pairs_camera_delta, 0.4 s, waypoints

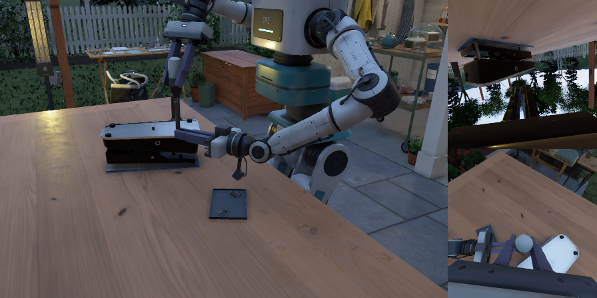R -140 -184 1030, -29 96 -5, -81 -22 54, 37. L -125 -45 1092, -88 -18 44, -48 33 -81, 11. Base. Camera 1282, 0 -92 -38

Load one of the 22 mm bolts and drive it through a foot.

R: position x=-1 y=-9 z=-4 rotation rx=+0.0 ry=+0.0 rz=-0.1 grip=-37 | L: position x=+9 y=+3 z=-5 rotation rx=+0.6 ry=-0.3 rz=-0.5 grip=-1 | base forward=+0 left=+0 turn_left=+0.0
